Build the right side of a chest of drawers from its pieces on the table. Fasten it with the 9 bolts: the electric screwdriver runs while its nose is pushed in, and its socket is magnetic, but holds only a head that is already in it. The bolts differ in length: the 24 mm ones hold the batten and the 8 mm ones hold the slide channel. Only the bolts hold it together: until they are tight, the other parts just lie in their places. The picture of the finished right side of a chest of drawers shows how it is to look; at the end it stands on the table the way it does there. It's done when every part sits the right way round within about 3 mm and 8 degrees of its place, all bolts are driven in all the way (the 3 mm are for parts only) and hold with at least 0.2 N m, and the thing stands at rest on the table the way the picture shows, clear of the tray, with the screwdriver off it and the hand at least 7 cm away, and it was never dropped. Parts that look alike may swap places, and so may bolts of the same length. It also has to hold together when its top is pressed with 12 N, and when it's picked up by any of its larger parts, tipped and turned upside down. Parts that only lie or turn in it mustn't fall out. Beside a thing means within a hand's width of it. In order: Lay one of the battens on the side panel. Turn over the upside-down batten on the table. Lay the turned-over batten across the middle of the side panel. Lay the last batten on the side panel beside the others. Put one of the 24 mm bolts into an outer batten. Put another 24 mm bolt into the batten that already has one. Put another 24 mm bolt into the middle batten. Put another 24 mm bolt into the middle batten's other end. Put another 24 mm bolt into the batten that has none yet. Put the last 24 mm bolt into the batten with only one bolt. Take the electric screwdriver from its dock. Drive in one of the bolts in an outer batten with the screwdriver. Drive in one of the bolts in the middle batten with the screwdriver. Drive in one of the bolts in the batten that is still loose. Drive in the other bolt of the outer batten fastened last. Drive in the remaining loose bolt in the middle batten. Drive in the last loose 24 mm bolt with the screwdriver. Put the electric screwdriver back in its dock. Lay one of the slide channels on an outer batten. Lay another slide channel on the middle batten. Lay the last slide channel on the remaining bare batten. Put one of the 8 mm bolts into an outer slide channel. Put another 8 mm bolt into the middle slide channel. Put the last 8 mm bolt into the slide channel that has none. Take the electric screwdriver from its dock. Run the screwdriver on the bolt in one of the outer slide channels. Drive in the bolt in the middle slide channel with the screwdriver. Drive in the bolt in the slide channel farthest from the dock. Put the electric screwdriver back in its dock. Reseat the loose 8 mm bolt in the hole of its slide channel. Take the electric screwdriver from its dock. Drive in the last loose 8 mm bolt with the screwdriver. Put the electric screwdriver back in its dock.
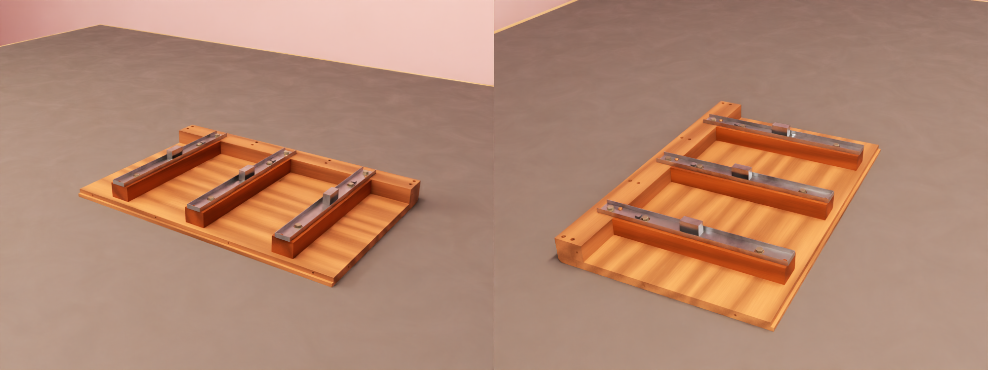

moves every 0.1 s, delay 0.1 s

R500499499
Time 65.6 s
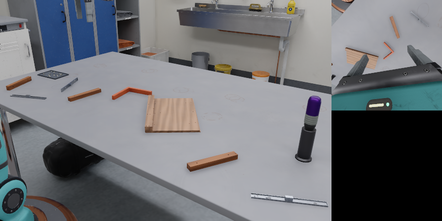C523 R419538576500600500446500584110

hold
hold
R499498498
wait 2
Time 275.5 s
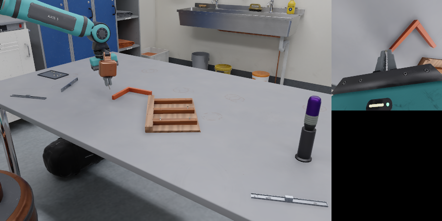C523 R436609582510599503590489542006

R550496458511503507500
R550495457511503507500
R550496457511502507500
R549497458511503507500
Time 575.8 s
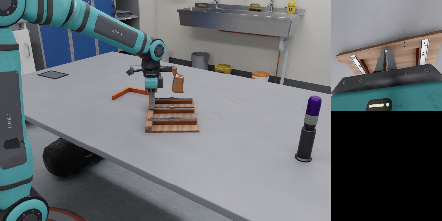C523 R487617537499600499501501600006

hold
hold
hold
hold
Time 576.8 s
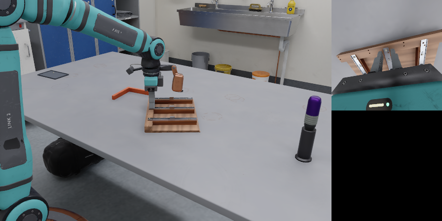C523 R487616537499600499501501600022

hold
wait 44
R500497499
R500493499
R499485500
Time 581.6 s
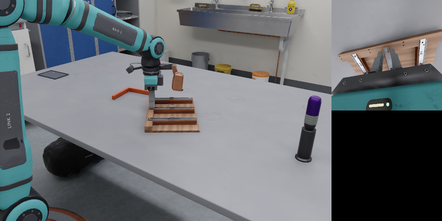C523 R487615537499600499501501600022

R498474502500499500500
R493469508500496501500
R483473518500490503500
R472484529501483505500
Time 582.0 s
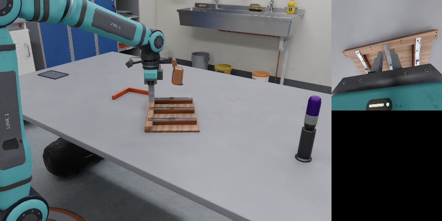C523 R486608537499600499500501600022

R462494538502477507500
R456500544502473508500
R453503547503471508500
R453504548504471509487
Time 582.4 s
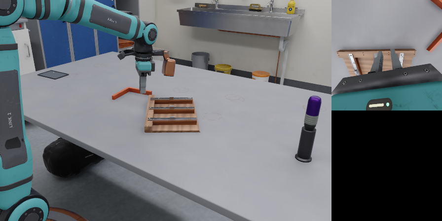C523 R477605548493600499480500598022

R453503547505471509500
R454503547506471509500
R453503547507471509500
R453502547507472509500
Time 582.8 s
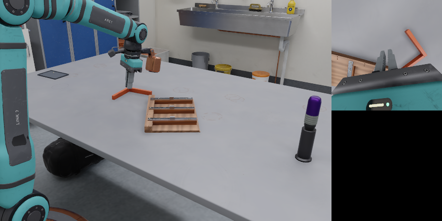C523 R459606567483599499444491582009

R452502547508472509500
R452502546509472509500
R451502546509472509500
R451501546510472509500
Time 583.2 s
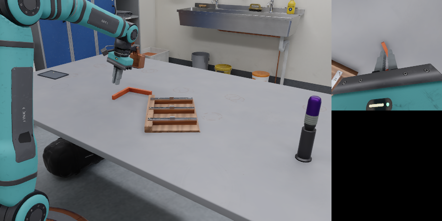C523 R445607582475597499423480561009

R451502547510473509500
R452502548511473509500
R453502548512473509500
R453501547513473509500
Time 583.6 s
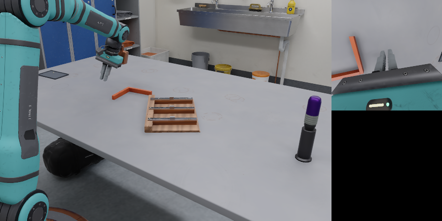C523 R426608600464593499410466525009

R453500546514474509500
R452500546514475509500
R451500547515475509500
R451501547515475509500
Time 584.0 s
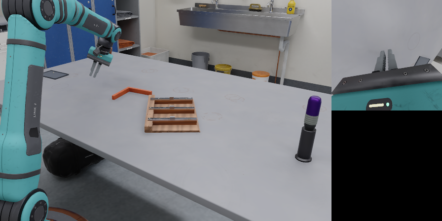C523 R409609617455589500411456490009

R452501547516475508500
R452502545516475508500
R452502544517476508500
R452501543518476509500
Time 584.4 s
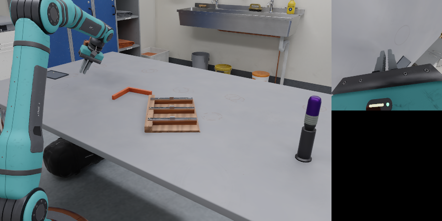C523 R395609632448585501422453460009

R452501543518477509500
R454501543519477509500
R454502543519478508500
R455501544520478508500
